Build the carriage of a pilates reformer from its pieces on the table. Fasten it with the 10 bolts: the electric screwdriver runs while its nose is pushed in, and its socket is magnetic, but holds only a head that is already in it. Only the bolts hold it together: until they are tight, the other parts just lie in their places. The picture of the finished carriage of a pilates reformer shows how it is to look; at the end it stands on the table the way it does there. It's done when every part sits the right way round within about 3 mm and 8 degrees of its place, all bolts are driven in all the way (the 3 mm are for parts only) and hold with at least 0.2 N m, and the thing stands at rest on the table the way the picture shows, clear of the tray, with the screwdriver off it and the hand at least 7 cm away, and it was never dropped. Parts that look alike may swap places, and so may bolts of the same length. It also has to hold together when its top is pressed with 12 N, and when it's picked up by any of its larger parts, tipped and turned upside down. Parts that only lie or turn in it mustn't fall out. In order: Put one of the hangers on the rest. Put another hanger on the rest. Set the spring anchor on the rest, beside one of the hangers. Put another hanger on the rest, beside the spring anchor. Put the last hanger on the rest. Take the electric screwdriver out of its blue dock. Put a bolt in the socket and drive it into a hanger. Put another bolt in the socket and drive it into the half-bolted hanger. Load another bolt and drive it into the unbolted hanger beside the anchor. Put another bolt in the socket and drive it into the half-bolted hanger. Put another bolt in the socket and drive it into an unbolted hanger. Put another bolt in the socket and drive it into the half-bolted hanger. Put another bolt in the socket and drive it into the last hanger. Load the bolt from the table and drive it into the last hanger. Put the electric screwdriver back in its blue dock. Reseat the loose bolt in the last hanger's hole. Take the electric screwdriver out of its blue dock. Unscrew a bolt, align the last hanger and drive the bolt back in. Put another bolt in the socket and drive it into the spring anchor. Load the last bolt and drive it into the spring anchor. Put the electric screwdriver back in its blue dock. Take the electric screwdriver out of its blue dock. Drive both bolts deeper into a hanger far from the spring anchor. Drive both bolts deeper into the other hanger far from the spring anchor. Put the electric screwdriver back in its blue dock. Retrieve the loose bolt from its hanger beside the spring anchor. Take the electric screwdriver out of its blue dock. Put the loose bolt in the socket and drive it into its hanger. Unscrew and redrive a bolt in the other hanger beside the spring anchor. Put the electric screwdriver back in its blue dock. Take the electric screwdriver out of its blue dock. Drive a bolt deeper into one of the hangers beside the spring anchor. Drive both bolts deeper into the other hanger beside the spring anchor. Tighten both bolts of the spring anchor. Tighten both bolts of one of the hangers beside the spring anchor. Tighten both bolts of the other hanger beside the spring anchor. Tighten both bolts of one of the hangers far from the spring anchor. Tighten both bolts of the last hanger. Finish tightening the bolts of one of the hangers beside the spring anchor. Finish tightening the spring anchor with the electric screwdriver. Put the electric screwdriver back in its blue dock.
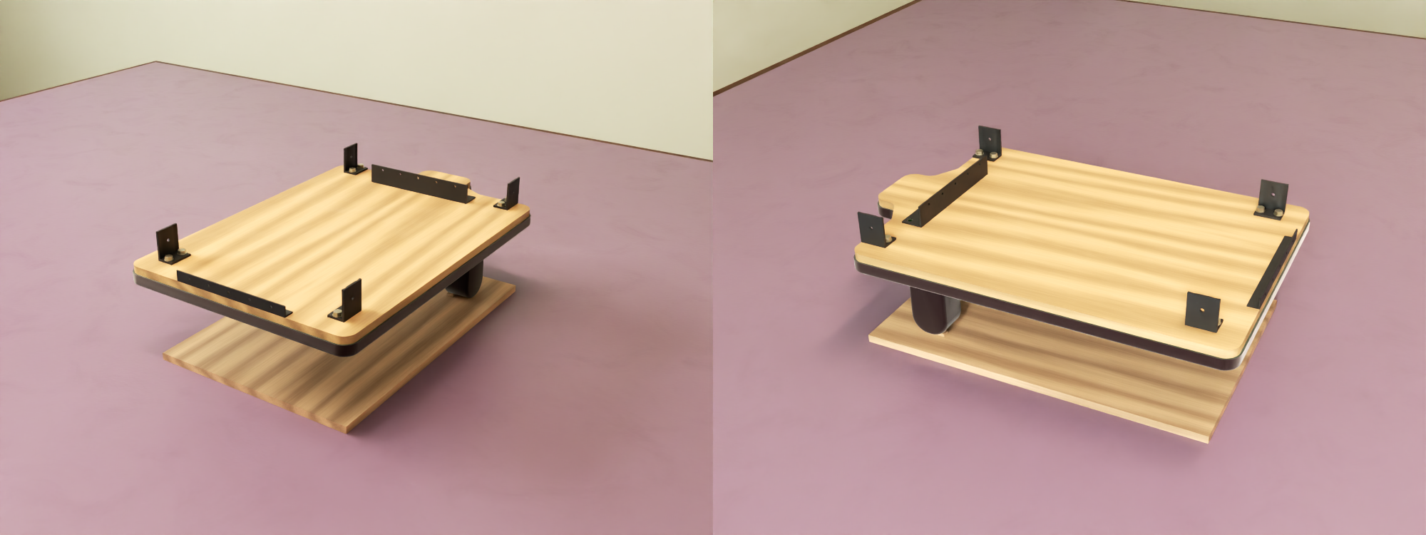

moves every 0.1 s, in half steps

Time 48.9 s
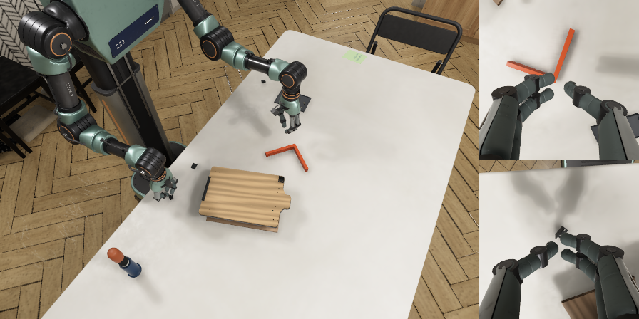C556 R421758389496599509552494585000t500493642i512508644m488508644e353701423 L534737445498600490443507582012t500515646i512486646m488486647e471679498

Rt500495503i500504502m500504502
R500498503
hold
Rt500496501i500503501m500503501
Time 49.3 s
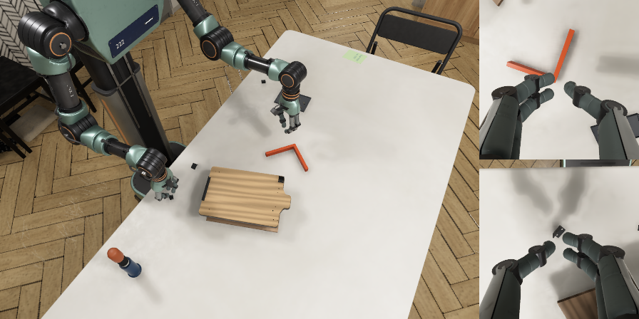C556 R422758389496599510551493586010t500486646i512513647m488513647e354701423 L534737445498600490443507582012t500515646i512486646m488486647e471679498

hold
hold
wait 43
R498498501498504501500
R497498502497514500500
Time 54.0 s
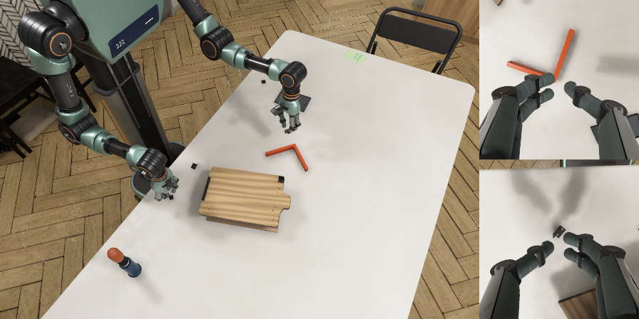C556 R422758389496599510552493585012t500485645i512513647m488513647e354701423 L534737445498600490443507582012t500515646i512486646m488486647e471679498

R494498502497532500500
R491498502497556500500
R491498502497578500500
R490500500496596501500
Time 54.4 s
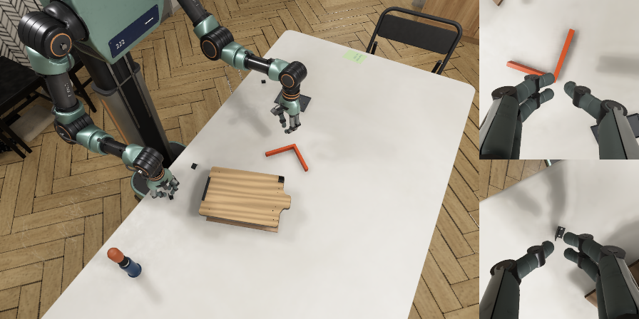C556 R420758390500600509584495555012t500485645i512514647m488513647e351700423 L534736445498600490443507582012t500515646i512486646m488486647e471679498

R490500500497606500500
R491498502499610498500
R491496504500606497500
R492496503500596497500
